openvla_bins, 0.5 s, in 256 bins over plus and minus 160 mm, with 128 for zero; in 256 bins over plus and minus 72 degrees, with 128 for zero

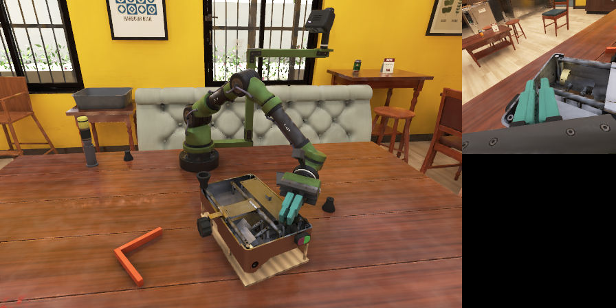R 132 148 654, -48 61 -63, -86 -21 46, 8. Camera 535, 1 -91 -42

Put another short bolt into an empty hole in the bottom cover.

128 130 129 126 127 129 0
